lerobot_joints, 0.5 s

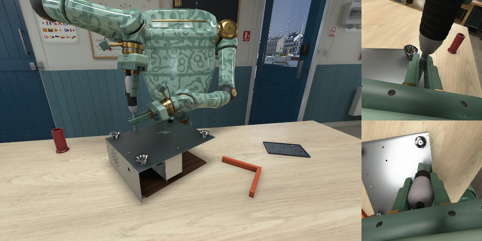R joints 112 46 -111 127 -126 100 -78, 395 -210 255, 11 -15 -98, -80 -61 0, 31. L joints 27 1 -57 88 63 -34 152, 395 -216 152, 24 -94 -25, -97 -25 0, 10. Torso joints 354. Base. Camera 980 -120 364, -93 13 -35, 14 99 -1
{"right_j1.pos": 111.8, "right_j2.pos": 46.2, "right_j3.pos": -110.7, "right_j4.pos": 127.3, "right_j5.pos": -126.0, "right_j6.pos": 100.4, "right_j7.pos": -77.9, "right_grip.pos": 28, "left_j1.pos": 27.3, "left_j2.pos": 0.6, "left_j3.pos": -57.3, "left_j4.pos": 88.2, "left_j5.pos": 62.7, "left_j6.pos": -33.7, "left_j7.pos": 152.1, "left_grip.pos": 9, "t1.pos": 353.9, "forward.pos": 0.0, "left.pos": 0.0, "turn_left.pos": 0.0}

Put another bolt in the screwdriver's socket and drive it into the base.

{"right_j1.pos": 111.7, "right_j2.pos": 46.2, "right_j3.pos": -110.9, "right_j4.pos": 127.4, "right_j5.pos": -126.5, "right_j6.pos": 100.3, "right_j7.pos": -77.6, "right_grip.pos": 19, "left_j1.pos": 27.4, "left_j2.pos": 0.6, "left_j3.pos": -57.4, "left_j4.pos": 88.1, "left_j5.pos": 62.8, "left_j6.pos": -33.6, "left_j7.pos": 151.9, "left_grip.pos": 0, "t1.pos": 353.8, "forward.pos": 0.0, "left.pos": 0.0, "turn_left.pos": 0.0}
